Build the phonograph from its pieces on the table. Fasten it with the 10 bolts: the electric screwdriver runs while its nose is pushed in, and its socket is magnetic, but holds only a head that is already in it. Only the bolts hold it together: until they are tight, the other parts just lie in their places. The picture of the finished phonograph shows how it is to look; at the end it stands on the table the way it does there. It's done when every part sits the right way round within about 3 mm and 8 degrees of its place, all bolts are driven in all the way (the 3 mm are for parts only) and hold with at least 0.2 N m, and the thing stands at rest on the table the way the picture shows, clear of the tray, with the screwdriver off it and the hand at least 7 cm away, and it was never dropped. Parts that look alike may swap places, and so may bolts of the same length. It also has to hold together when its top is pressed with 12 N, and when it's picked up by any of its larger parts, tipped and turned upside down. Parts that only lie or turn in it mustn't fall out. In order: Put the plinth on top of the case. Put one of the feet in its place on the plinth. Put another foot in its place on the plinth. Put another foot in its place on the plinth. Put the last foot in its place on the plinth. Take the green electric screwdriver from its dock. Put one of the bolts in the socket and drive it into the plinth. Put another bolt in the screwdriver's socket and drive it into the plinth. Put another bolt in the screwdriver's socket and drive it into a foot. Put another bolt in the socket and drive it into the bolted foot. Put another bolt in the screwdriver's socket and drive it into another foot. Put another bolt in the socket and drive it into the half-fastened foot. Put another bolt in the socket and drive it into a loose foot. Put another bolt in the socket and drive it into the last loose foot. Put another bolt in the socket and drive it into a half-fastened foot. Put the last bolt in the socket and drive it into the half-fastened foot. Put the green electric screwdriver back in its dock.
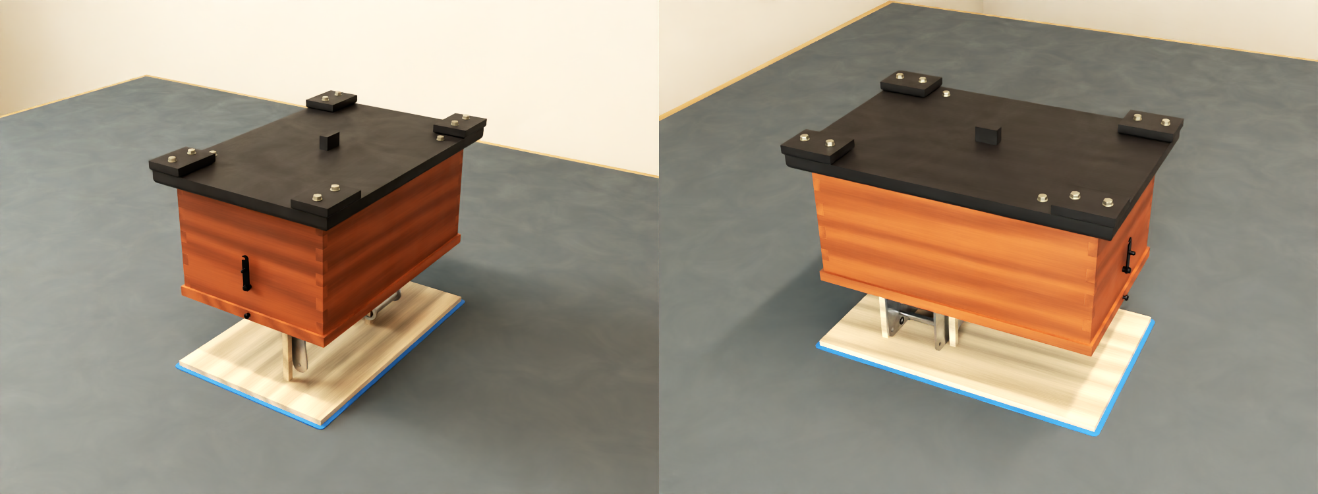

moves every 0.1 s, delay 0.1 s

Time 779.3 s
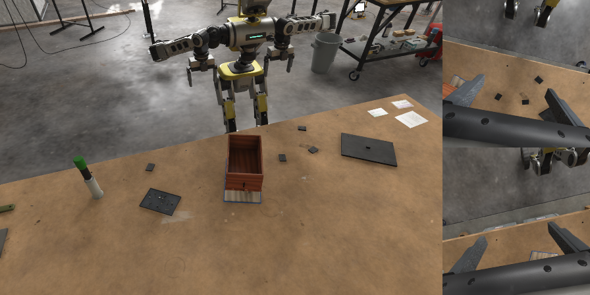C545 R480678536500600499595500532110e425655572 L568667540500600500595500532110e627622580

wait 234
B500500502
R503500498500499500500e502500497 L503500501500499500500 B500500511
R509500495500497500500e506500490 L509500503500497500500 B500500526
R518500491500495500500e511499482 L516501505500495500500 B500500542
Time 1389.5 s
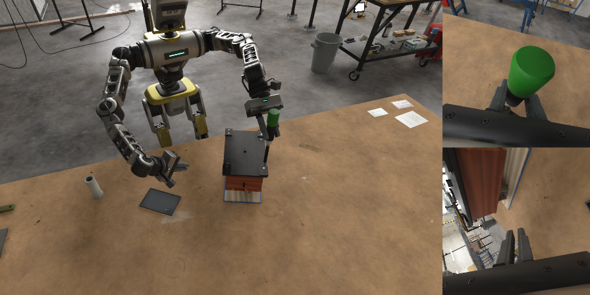C545 R466709430557563553450577461008e394663460 L543649408524561425405500469029e525624521

R486507490508521524500
R487507490507522523500
R487507490506523522500
R487506489506524522500
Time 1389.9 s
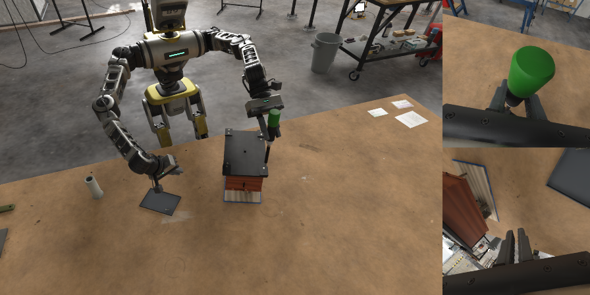C545 R460712426547576544418556491008e392659459 L543649407525561425405500469029e524625520

R486506489505525521500
R486506489504526520500
R486506489503527519500
R486505488502527519500
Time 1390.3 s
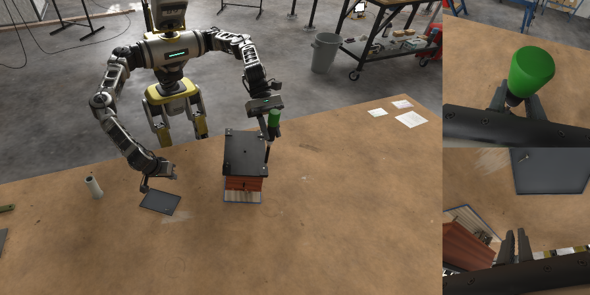C545 R453715421537587533408528529008e390655459 L543649407525561425405500469029e524625520

R485505488502527518500
R484505488501528517500
R483506486500529516500e499490499
R483506485498530515500 Le499499500
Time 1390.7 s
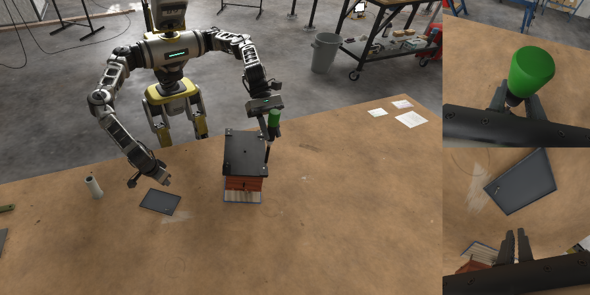C545 R447717415524594522425504566008e389652458 L543649407525561425405500469029e524625520

R483507485498530514500e500494500
R482507485497530513500 L500498500e502496501
R480511484496530512500e501500500
R479510482494530511500
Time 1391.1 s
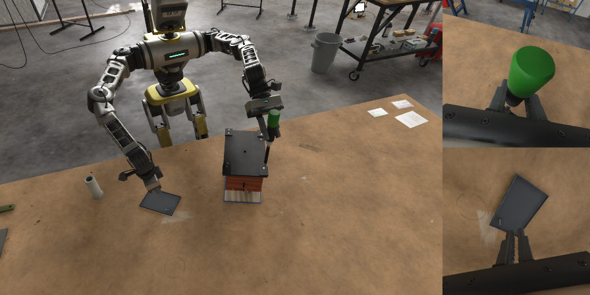C545 R439720408511599510462495592008e390648458 L542648407524561425405500469029e523626520

R479515484495527510500
R484516486495523507500
R490518492496514504500 L500499500
R497518498
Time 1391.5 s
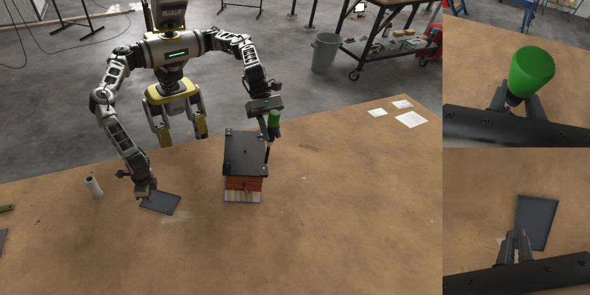C545 R431727402501600500499500600008e391650458 L543649407525561425405500469029e524625520

R500512500
R501504500500500500500
hold
hold
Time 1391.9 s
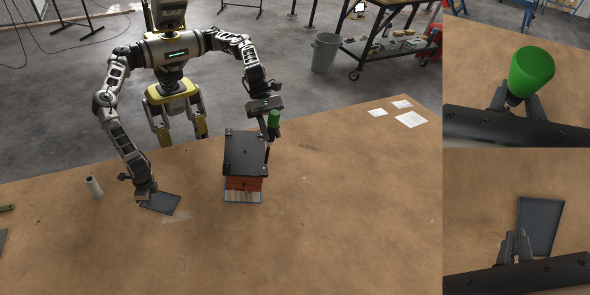C545 R431731401500600499501501600008e392652458 L543649407525561425405500469029e523625520

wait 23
L500500501
L500506500
L500512500
L500515500
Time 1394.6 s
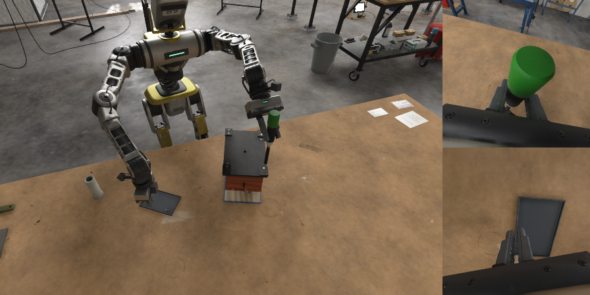C545 R431731401500600499501501600008e392652458 L543650407525561425405500469029e524625520

L500513500
L500510501
L500507501
L500504500
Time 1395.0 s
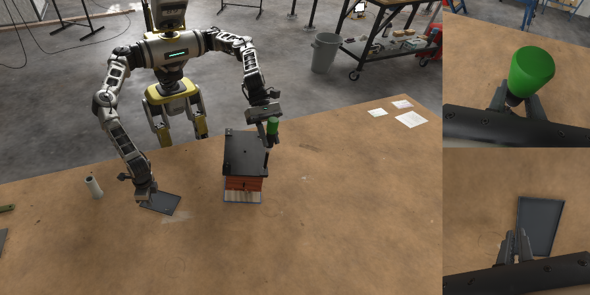C545 R431731401500600499501501600008e392652458 L543656407525561425405500469029e526627520

L500502500
L500501500
L500501501
L500502501
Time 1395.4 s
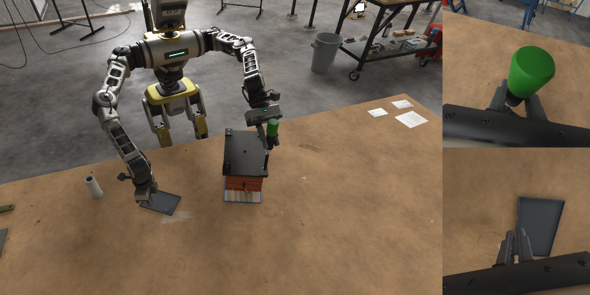C545 R431731401500600499501501600008e392652458 L543658407525561425405500469029e526628520

L499502500
hold
hold
L500502500
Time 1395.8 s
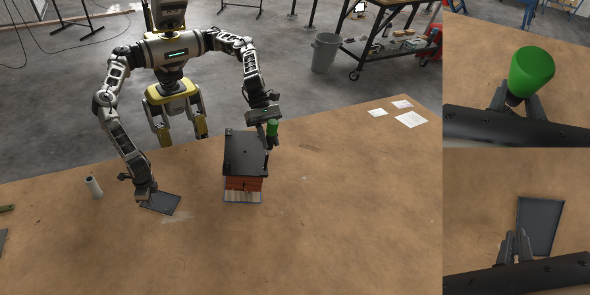C545 R431731402500600499501501600008e392652458 L543658407525561425405500469029e527628521

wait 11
L500500500
L500498500
hold
hold
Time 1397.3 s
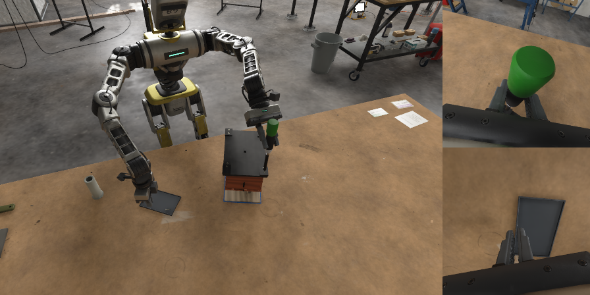C545 R431731401500600499501501600008e392653458 L543658407525561425405500469029e527628521

hold
L500499500
L500500500
hold
L500501500
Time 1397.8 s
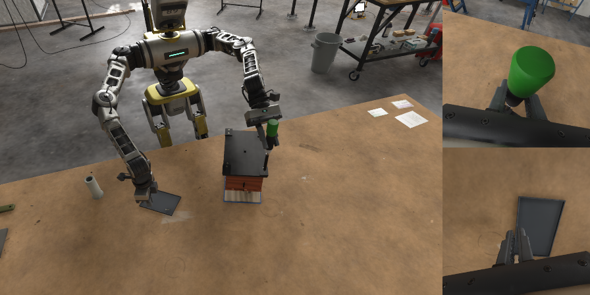C545 R431731401500600499501501600008e392652458 L543658407525561425405500469029e526628520

L500501500
L499501500
hold
hold
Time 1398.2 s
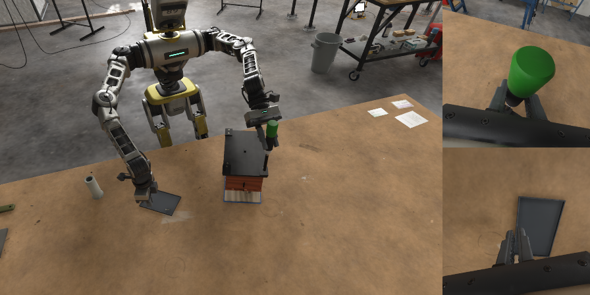C545 R431731401500600499501501600008e392652458 L543659407525561425405500469029e526628520

hold
hold
hold
hold
hold
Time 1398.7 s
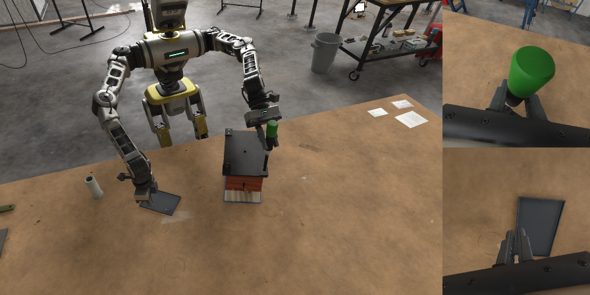C545 R431731401500600499501501600008e392652458 L543659407525561425405500469029e526628520

hold
hold
hold
hold
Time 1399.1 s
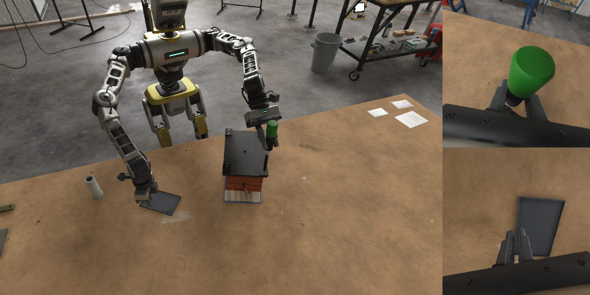C545 R431731401500600499501501600008e392652458 L543659407525561425405500469029e526628520

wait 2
L500500500
L500501500
L500503500
L500504500
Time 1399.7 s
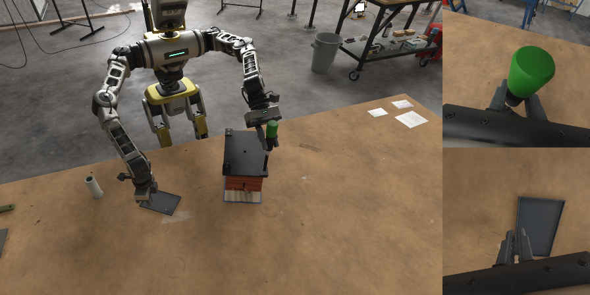C545 R431731401500600499501501600008e392652458 L543659407525561425405500469029e526629520

L500503500
L500502500
L500502500
hold
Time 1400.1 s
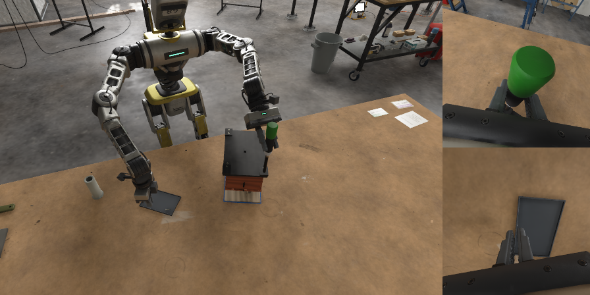C545 R431731401500600499501501600008e392652458 L543661407525561425405500469029e527629520

L499501500
hold
hold
L500501500
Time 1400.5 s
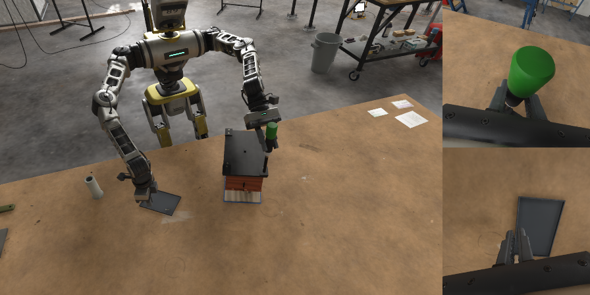C545 R431731402500600499501501600008e392652458 L542661407525561425405500469029e527629520

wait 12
L500503499
L501504499
L500505499
L500506499
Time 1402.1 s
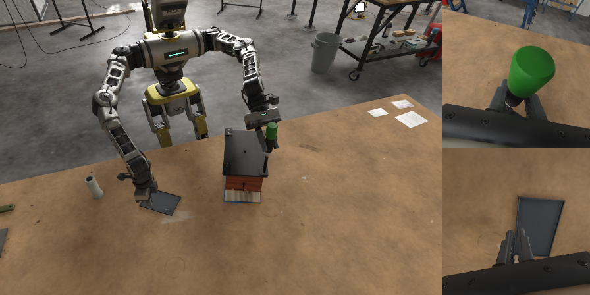C545 R431731402500600499501501600008e392652458 L543661407525561425405500469029e527629520

hold
hold
hold
hold
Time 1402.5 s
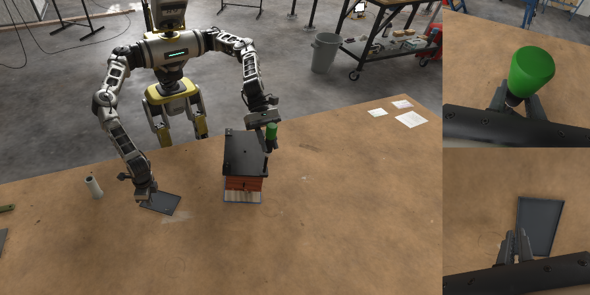C545 R431731402500600499501501600008e392652458 L543662407525561425405500469029e527630520

L500505500
hold
hold
hold
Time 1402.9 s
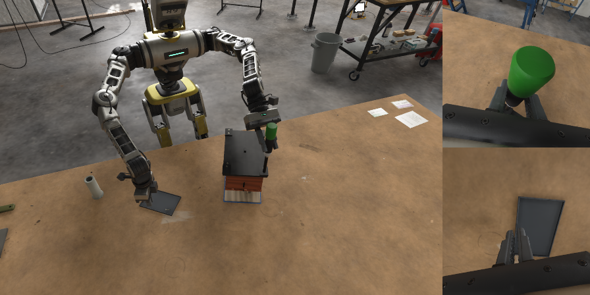C545 R431731402500600499501501600008e392652458 L542662407525561424405500469029e528629521

L500505499
hold
hold
hold
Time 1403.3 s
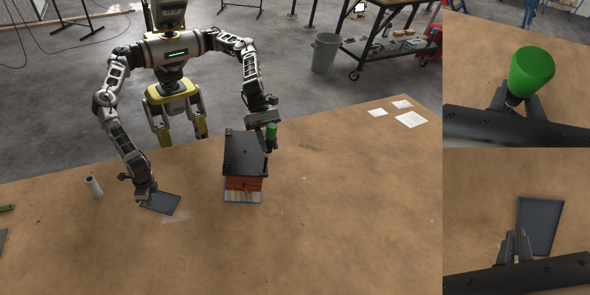C545 R431731402500600499501501600008e392652458 L542662407525561425405500469029e528629521

hold
hold
L500505499
hold
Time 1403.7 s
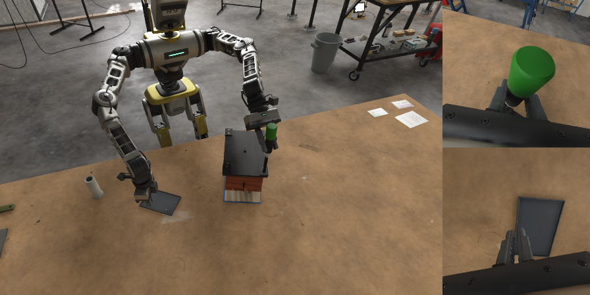C545 R431731402500600499501501600008e392652458 L542662407525561425405500469029e527629521

hold
L500505499
hold
hold
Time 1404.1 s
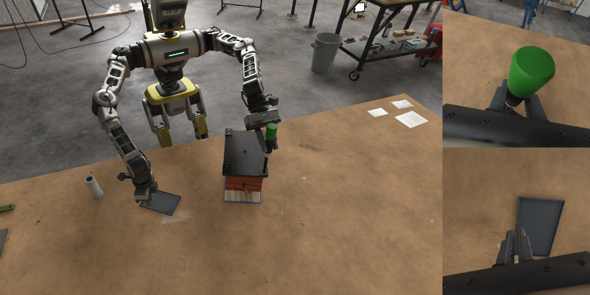C545 R431731402500600499501501600008e392652458 L543662407525561425405500469029e527630521

hold
hold
L500505499
hold
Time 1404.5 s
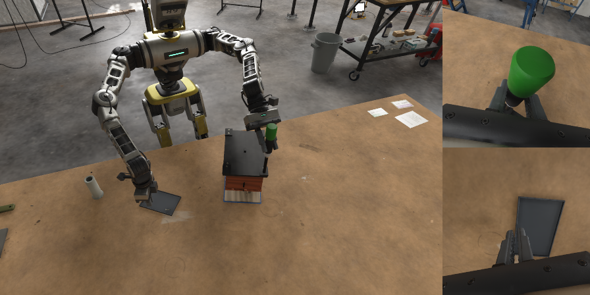C545 R431731402500600499501501600008e392652458 L543663407525561425405500469029e527630521

L500505499
hold
L500505499
hold
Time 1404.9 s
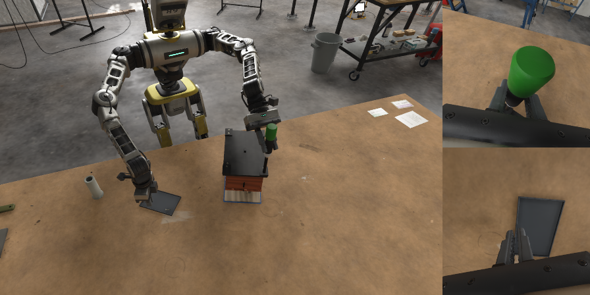C545 R431731402500600499501501600008e392652458 L543663407525561425405500469029e527630521

hold
L500505499
hold
L500505499
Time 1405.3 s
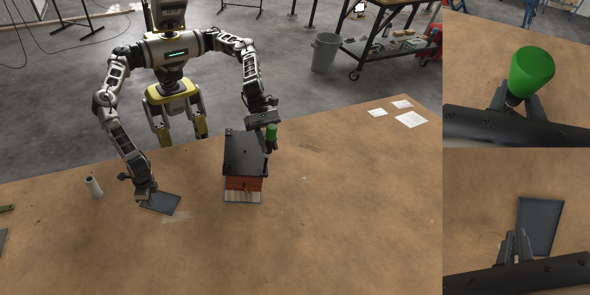C545 R431731402500600499501501600008e392652458 L543663407525561425405500469029e527630521

hold
L500506499
hold
hold
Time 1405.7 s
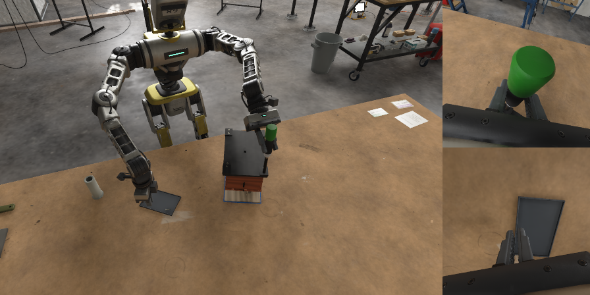C545 R431731402500600499501501600008e392652458 L542663407525561425405500469029e527630521

hold
hold
hold
hold
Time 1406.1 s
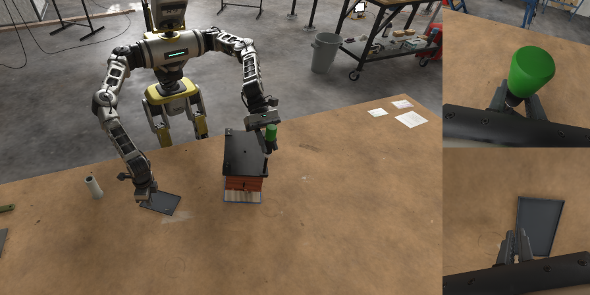C545 R431731402500600499501501600008e392652458 L542663407525561425405500469029e528630521

L500505499
hold
L500505499
hold
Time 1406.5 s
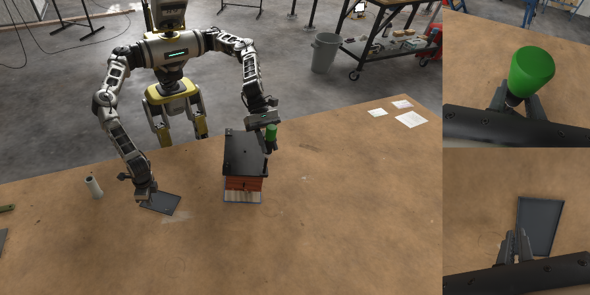C545 R431731402500600499501501600008e392652458 L542663407525561425405500469029e528630521

L500505499
hold
L500505499
hold
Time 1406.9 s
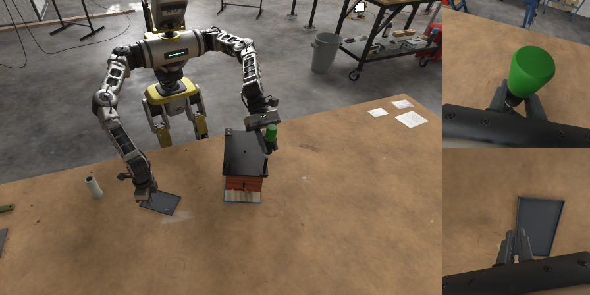C545 R431731402500600499501501600008e392652458 L543664407525561425405500468029e527630520

hold
hold
hold
hold
L500505499
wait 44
L500503499
L500495499
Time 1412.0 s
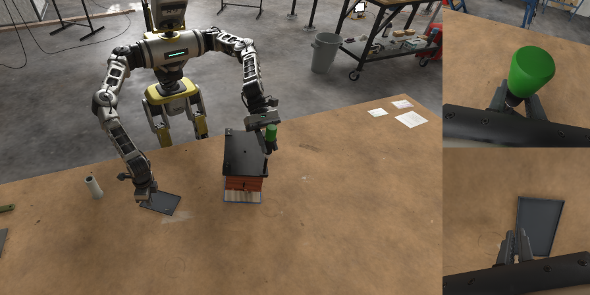C545 R431731402500600499501501600008e392652458 L543664407525561425405500469029e528630521

L499485500
L494475503
L487466509
L476475516499501500500
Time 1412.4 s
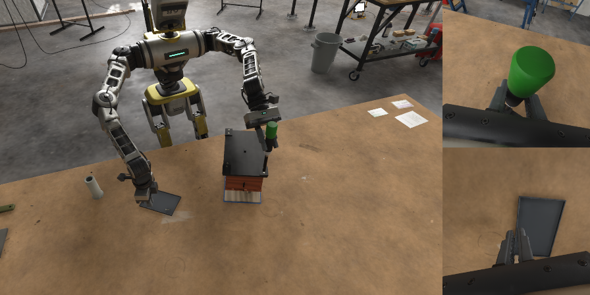C545 R431732401500600500501500600008e392653458 L542658407524561425405500469029e527627521

L468488522
L461494526500502500500
L458495527501503500500e503475516
L456495526
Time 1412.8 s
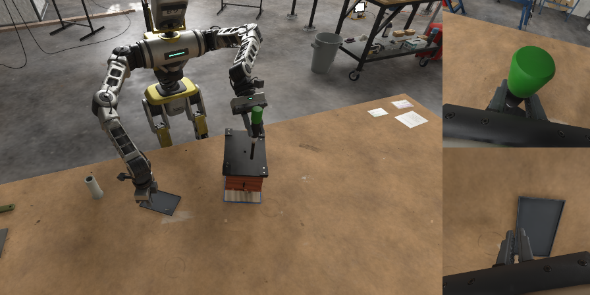C545 R431731401500600499501501600008e392652458 L528651416523561424404500471029e532616528

L456495525500502500500
L456494525500503500500
L456494525500503500500
L456494525500503500500
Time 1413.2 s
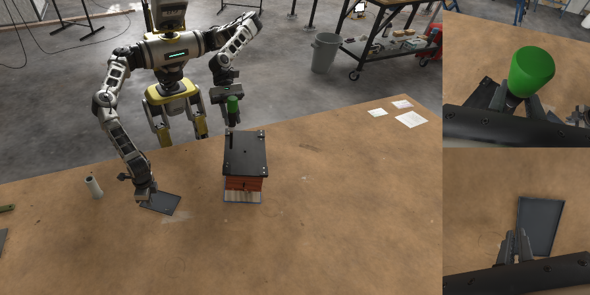C545 R431731401500600499501501600008e392653458 L509649428521561423403500474029e531607534

L457495525e489483505
L460496524500502500500
L464496522
L472497517
